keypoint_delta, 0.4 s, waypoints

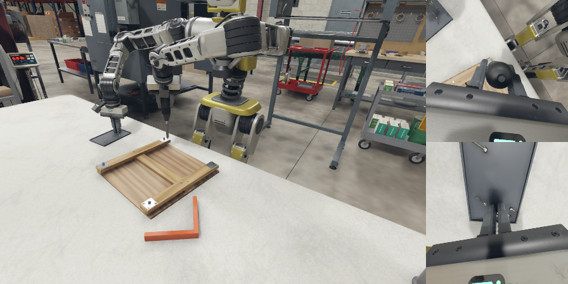R -425 466 924, 0 100 0, -98 0 20, 6. L -173 295 825, -8 90 43, 99 0 17, 36. Base. Camera 481, 2 48 88, 100 -4 0

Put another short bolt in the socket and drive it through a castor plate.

R500501500505500499496500501 L500501498492500498512500502 B500500500
